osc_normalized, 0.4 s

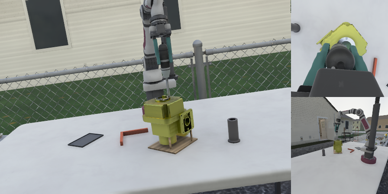R 500 46 1112, 31 1 -95, 4 -100 0, 35. Camera 1689 -28 1258, -97 -2 -23, 2 99 -14

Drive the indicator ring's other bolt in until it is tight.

[0.008, 0.003, -0.015, 0.000, 0.000, 0.000, 0.37]
